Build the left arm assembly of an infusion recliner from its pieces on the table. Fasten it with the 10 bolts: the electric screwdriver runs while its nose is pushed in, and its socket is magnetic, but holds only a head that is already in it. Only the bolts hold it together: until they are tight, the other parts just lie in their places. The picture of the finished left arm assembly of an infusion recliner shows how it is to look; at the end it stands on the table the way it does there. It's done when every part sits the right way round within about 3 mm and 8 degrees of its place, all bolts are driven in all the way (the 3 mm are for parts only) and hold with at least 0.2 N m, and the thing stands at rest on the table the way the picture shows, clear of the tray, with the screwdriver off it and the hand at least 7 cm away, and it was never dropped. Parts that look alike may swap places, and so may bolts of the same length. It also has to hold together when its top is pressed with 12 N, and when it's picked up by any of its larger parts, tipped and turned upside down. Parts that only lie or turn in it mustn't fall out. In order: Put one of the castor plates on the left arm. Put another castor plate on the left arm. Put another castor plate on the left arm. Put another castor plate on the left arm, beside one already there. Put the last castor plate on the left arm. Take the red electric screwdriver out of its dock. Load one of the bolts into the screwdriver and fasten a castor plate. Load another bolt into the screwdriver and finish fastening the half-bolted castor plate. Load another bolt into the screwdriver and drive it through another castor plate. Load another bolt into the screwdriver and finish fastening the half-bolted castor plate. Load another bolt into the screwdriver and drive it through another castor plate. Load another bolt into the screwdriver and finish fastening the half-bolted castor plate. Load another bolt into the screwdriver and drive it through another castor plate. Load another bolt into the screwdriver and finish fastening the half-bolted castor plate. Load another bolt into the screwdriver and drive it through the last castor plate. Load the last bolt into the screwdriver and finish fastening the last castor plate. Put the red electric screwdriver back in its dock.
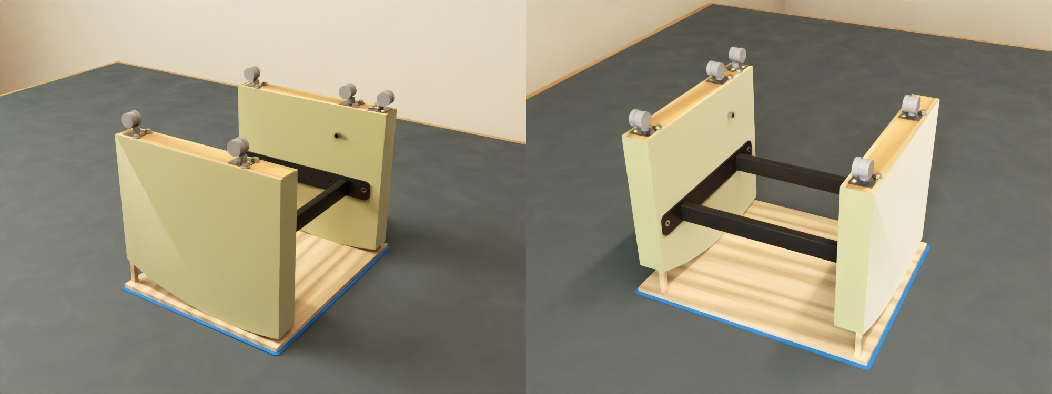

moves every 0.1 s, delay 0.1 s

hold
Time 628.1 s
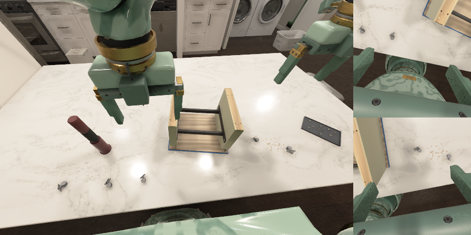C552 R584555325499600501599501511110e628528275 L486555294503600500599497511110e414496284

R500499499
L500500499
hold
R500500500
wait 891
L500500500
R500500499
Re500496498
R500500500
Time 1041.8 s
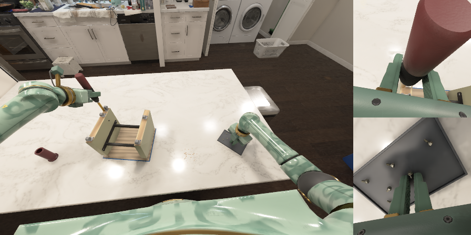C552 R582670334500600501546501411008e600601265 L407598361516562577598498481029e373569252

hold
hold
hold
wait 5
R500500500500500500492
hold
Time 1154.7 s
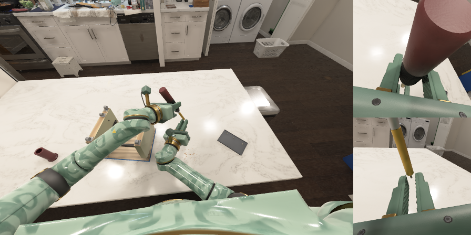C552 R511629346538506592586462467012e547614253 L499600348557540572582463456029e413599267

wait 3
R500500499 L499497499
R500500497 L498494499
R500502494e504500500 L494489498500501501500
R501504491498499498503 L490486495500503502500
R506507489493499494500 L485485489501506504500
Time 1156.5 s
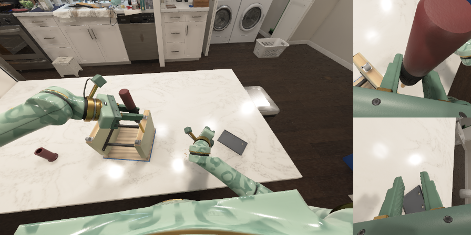C552 R541643339530557577538419545026e580613250 L466587321573560533545494411029e371561256

R537513498473476484500 L490507491501508502500
R537513497473475485500 L495508496501504501500
R537512496474474486500 L498506499500501501500
R538512497475472489500
R538512497475470491500
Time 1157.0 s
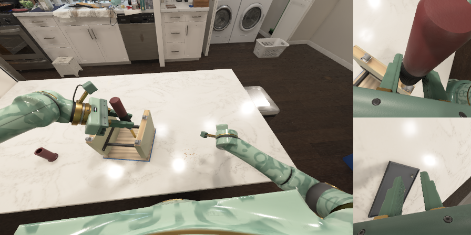C552 R561650337522582553484449585026e603601259 L461590317574562525533498406029e369559251

R537510496477469493500 L500499500
R536509495478468495500
R536509495478467497500
R536509496479467499500
R534510496482468501500
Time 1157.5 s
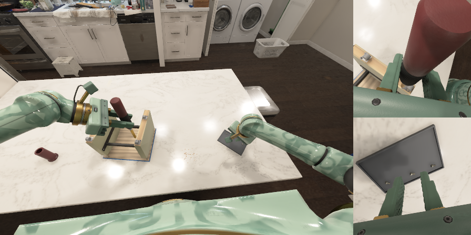C552 R581656335510597523430490571026e619583266 L461591317574562525533498406029e369559251

R529512496485472503500
R522513496489479503500
R514512498493486502500
R506510498496493501500
R502507499499497500500
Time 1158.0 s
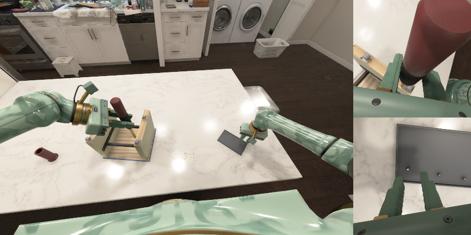C552 R595663333501600500406501533026e620580270 L461591317574562525533498406029e369559251

hold
R500501500
hold
hold
hold
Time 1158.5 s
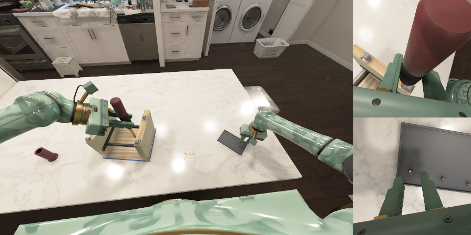C552 R596665333501600499405501530026e619581270 L461591317574562525533498406029e369559251

hold
hold
hold
hold
hold
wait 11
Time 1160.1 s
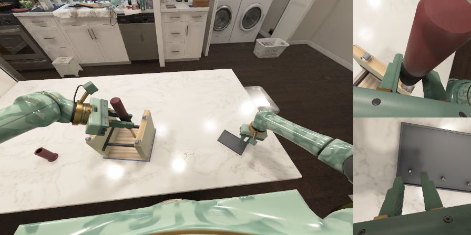C552 R596665333501600499405501530026e619581270 L461591317574562525533498406029e369559251

hold
hold
hold
hold
hold
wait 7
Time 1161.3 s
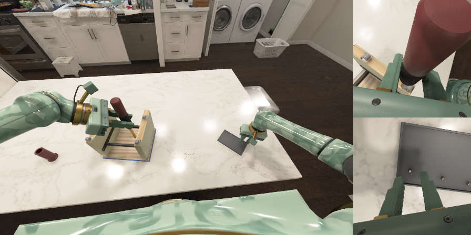C552 R596665333501600499405501530026e619581270 L461591317574562525533498406029e369559251

hold
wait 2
L500500498
L500502498
L500505498
L500506498
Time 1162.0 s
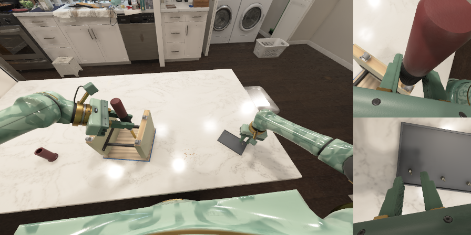C552 R596665333501600499405501530026e619581270 L461591317574562525533498406029e369559251

L500505498
L500504499
L500503499
hold
L500500499
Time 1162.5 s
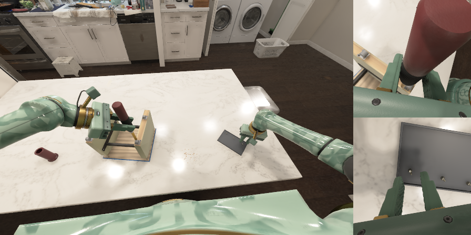C552 R596665333501600499405501530026e619581270 L461594316574562525533498406029e369560250

L500501500
L500501500
L500501499
L500501499
hold
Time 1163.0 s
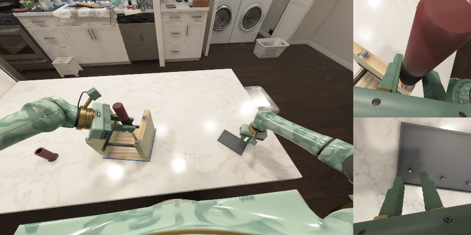C553 R596665333501600499405501530026e619581270 L461595316574562525533498406029e369561250

hold
hold
hold
hold
hold
hold
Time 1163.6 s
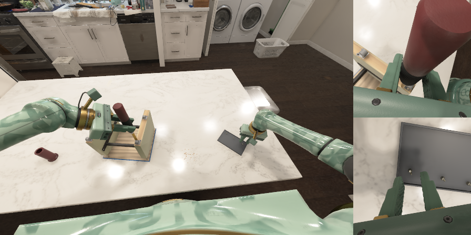C552 R596665333501600499405501530026e619581270 L461596316574562525533498406029e369561250

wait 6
L500501500
L500503500
L500504499
L500504499
hold
L500503500
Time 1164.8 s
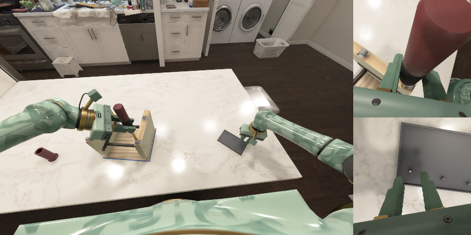C552 R596665333501600500405501530026e619581271 L461596316574562525533498406029e369561250

hold
hold
hold
L500503499
L500504499
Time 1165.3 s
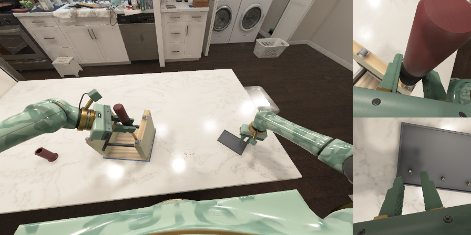C552 R596665333501600499405501530026e619581271 L461597316574562525533498406029e369561250

hold
hold
L500503500
hold
L500504500
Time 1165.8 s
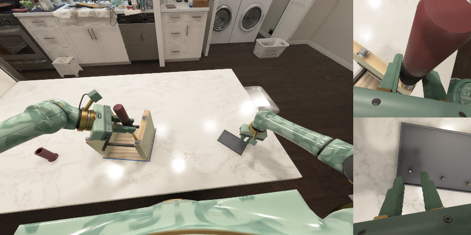C552 R596665333501600500405501530026e619581271 L461597316574562525533498406029e369562250

hold
hold
hold
hold
L500504499
